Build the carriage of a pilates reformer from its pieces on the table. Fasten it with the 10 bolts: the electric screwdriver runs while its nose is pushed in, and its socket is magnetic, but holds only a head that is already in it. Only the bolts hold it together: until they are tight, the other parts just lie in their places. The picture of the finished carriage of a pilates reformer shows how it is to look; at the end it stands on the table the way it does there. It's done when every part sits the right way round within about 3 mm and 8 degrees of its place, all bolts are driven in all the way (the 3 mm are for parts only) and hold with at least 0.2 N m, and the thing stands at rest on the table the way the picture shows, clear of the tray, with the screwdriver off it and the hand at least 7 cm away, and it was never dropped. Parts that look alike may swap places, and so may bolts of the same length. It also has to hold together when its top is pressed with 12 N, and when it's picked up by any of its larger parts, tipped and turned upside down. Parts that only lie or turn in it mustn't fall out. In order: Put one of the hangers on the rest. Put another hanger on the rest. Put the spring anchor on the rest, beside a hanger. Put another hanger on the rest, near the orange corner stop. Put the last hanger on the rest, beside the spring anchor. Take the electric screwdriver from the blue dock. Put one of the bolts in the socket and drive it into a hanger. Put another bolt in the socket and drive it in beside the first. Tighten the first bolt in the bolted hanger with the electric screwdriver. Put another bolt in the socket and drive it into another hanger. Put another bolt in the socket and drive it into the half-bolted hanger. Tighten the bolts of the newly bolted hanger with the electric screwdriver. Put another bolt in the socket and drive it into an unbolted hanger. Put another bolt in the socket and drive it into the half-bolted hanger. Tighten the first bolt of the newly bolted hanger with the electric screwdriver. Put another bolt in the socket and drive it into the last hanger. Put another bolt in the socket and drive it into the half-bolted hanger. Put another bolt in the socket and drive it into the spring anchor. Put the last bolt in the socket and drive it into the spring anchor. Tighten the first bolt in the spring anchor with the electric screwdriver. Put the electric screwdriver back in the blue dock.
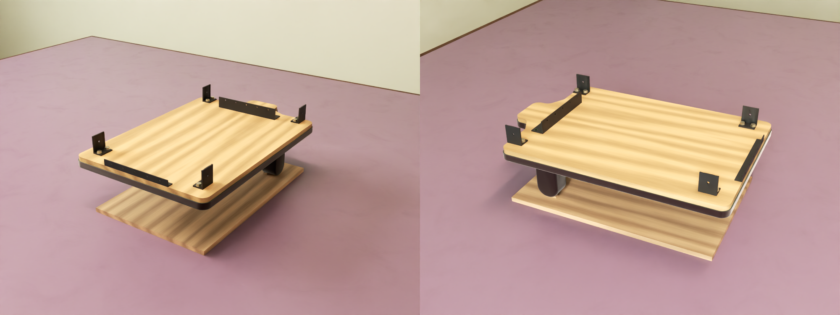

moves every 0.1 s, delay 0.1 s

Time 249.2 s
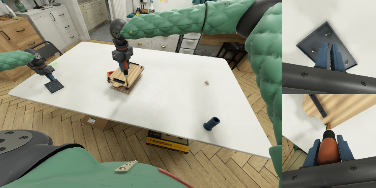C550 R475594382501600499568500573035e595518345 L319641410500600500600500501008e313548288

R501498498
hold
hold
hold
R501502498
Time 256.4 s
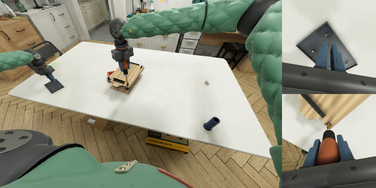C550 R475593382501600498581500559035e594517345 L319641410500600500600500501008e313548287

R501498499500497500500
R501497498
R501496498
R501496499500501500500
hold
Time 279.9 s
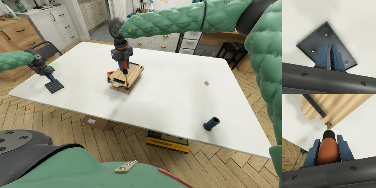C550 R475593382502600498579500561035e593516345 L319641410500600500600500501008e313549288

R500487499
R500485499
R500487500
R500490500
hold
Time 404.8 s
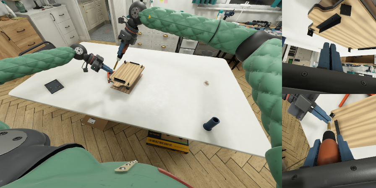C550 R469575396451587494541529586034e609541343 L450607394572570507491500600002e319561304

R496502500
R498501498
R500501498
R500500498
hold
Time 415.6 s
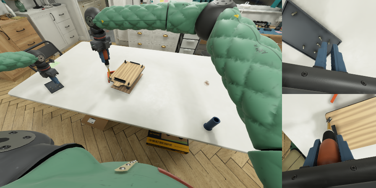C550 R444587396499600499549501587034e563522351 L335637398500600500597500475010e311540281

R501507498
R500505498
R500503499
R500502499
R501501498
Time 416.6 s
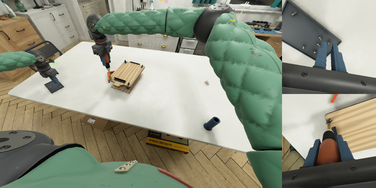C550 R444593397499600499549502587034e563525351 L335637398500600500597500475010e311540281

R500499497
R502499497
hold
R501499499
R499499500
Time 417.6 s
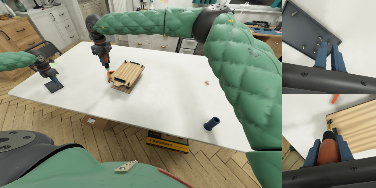C550 R443593396499600499549501587034e562525351 L335638398500600500597500475010e311540281

R499498499
hold
hold
R501498499
hold
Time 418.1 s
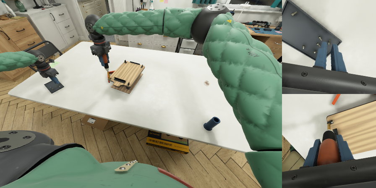C550 R442593397499600499549501587034e561525351 L335637398500600500597500475010e311540280

hold
hold
hold
hold
hold
hold
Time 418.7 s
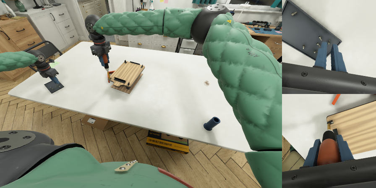C550 R442593397499600499549501587034e561526351 L335637398500600500597500475010e311540280

hold
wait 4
R500498499
R500499499
R500499499
R500499500
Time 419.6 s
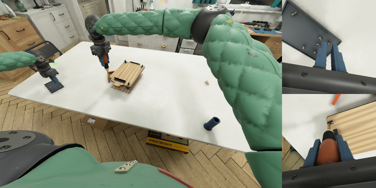C550 R442594397499600499549501587034e561526351 L335637398500600500597500475010e311540280

R500499499
R501498498
R502498497
hold
R503498499
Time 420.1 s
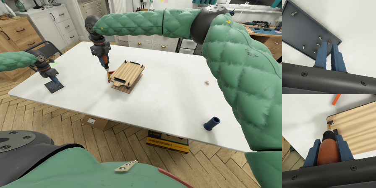C550 R442594397499600499549501587034e561526351 L335638398500600500597500475010e311540281

hold
R501498500
R500499500
hold
R501499498
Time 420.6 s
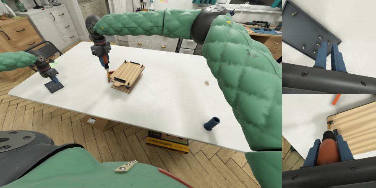C550 R442594397499600498549502587034e561526351 L335637398500600500597500475010e311540281

hold
hold
hold
hold
hold
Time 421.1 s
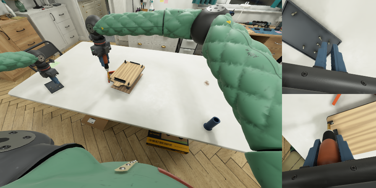C550 R442594397499600499549502587034e561526351 L335637399500600500597500475010e311540281

hold
hold
hold
hold
hold
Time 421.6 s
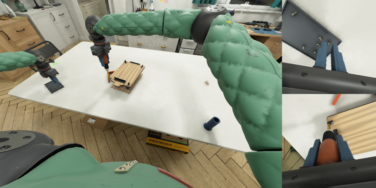C550 R442594397499600499549502587034e561526351 L335637399500600500597500475010e311540281

hold
hold
hold
R501500499
R501501499
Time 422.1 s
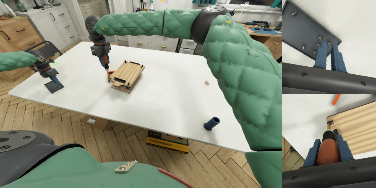C550 R442594397499600499549502587034e561526351 L335637399500600500597500475010e311540281

R501503498
R501504498
R501504499
R501504499
hold
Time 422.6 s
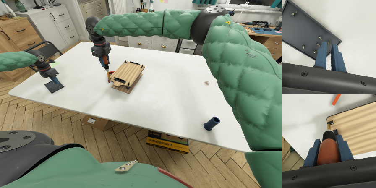C550 R442595397499600499549501587034e561527352 L335637399500600500597500475010e311540281

hold
R500503498
R500503498
hold
hold
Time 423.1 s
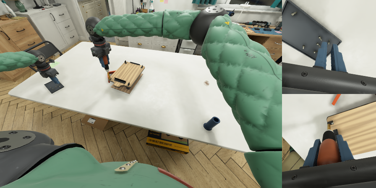C550 R442596397499600499549501587034e560527352 L335638399500600500597500475010e311540281

hold
hold
R500502499
hold
hold
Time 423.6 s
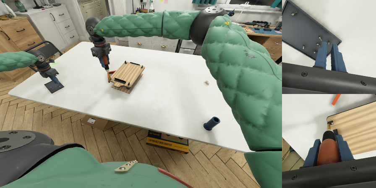C550 R442596397500600499549501587034e560527352 L335637399500600500597500475010e311540281

hold
hold
hold
hold
R501501498
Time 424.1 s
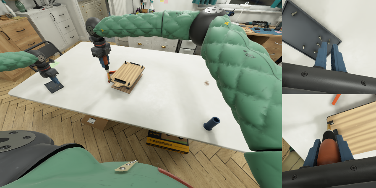C550 R442596397500600499549501587034e560527352 L335637399500600500597500475010e311540281

hold
hold
hold
hold
R500501498
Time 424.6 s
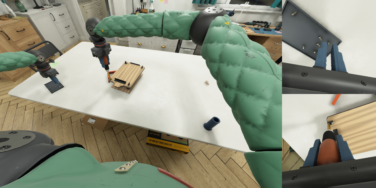C550 R442596397499600499549501587034e561527352 L335637399500600500597500475010e311540281

hold
hold
hold
hold
hold
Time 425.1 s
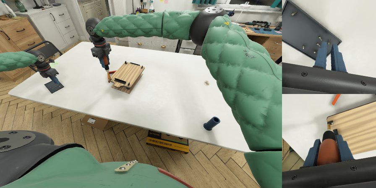C550 R442596397500600499549501587034e560527352 L335637399500600500597500475010e311540281

R500501499
hold
hold
hold
R500498498
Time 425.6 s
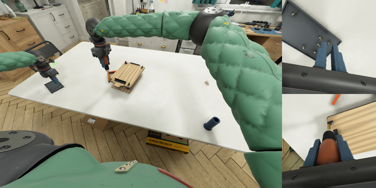C550 R442596397500600499549501587034e560527352 L335637399500600500597500475010e311540281

R501496498
R501495498
R501494498
R500494498
hold
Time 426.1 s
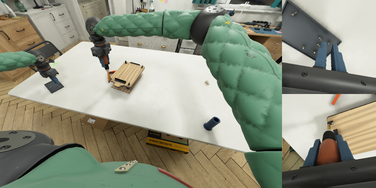C550 R442595397500600499549501587034e561527351 L335637398500600500597500475010e311540281

hold
hold
hold
hold
hold
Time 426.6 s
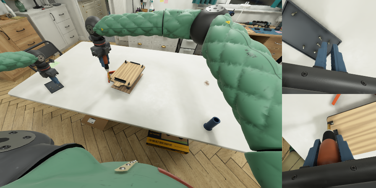C550 R442595397500600499549501587034e561526351 L335637398500600500597500475010e311540280

hold
hold
hold
hold
hold
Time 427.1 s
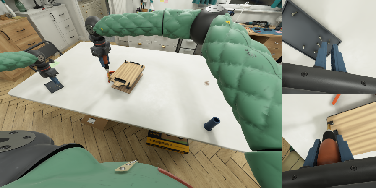C550 R442595397500600499549501587034e561526351 L335637398500600500597500475010e311540280

hold
hold
R501497499500500501500
hold
hold
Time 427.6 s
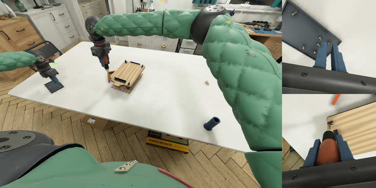C550 R442595397499600499549501587034e561526351 L335637398500600500597500475010e311540280

R500497498
hold
hold
R501502499
R502508499
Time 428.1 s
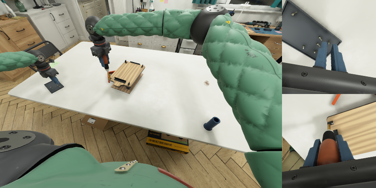C550 R442595397499600499549501587034e561526351 L335637398500600500597500475010e311540280

R502504499500501501500
R501495498
R500493498500502500500
R500496499500502500500
R501496499500503501500
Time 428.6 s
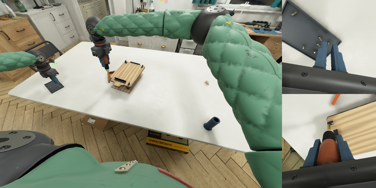C550 R442595397499600499550501586034e561526351 L335638399500600500597500475010e311540281

R501496499500503501500
R501497499500503501500
R501497499500504500500
hold
hold
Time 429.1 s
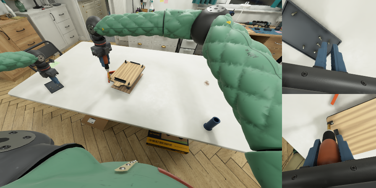C550 R442595397499600499555502583034e561526351 L335637398500600500597500475010e311540280

hold
hold
hold
hold
hold
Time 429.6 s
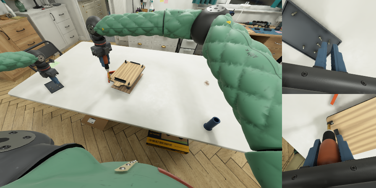C550 R442595397499600499556502583034e561526351 L335637398500600500597500475010e311540280

hold
hold
hold
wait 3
R501503498
R501509498
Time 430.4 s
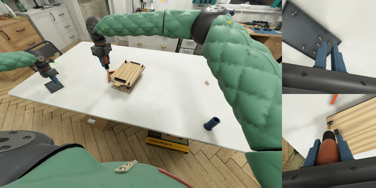C550 R442595397499600499556502583034e561526351 L335637398500600500597500475010e311540280

R501504499500501500500
R500495499
R500495499500501500500
R500496498500502500500
R501496498500503501500
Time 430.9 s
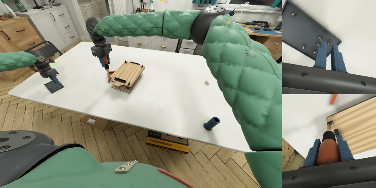C550 R442595397499600499557502582034e561526351 L335638399500600500597500475010e311540281

R501497498500503501500
R501497498500504501500
R500497498500504500500
hold
hold
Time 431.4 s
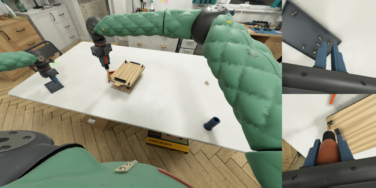C550 R442595397499600499562502579034e561526351 L335637398500600500597500475010e311540280

hold
hold
hold
hold
hold
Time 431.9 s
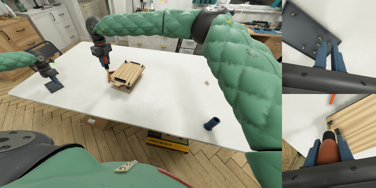C550 R442595397499600499562502578034e561526351 L335637398500600500597500475010e311540280

hold
hold
hold
hold
hold
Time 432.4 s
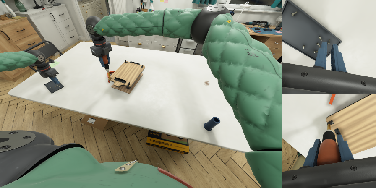C550 R442595397499600499562502578034e561526351 L335637398500600500597500475010e311540280

R501501499
R501508499
R501506498
R501496498500501501500
R501494499
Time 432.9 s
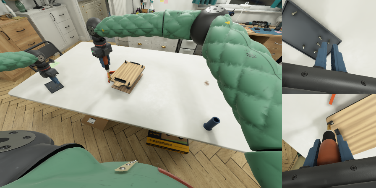C550 R442596397499600499562501578034e561527352 L335637399500600500597500475010e311540281

R501495499499502500500
R501496498500503500500
R501496498500503500500
R501496498500503500500
R501496499500504500500
